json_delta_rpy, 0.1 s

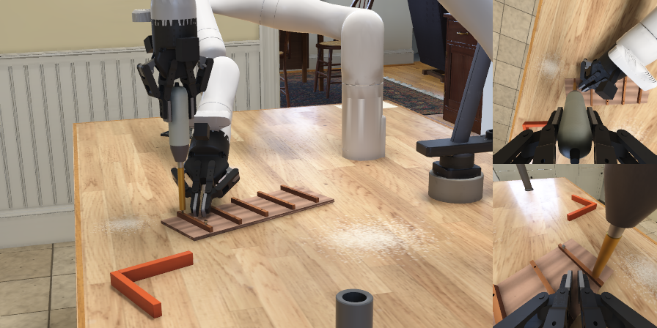R 487 -18 31, 28 77 -57, 94 -34 0, 8. L 520 -8 210, 1 -1 -100, -94 -34 0, 36. Camera 678 1230 450, -21 -94 -27, -97 22 -3

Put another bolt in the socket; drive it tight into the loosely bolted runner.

{"right": {"grip": 0.11}, "left": {"grip": 0.30}}
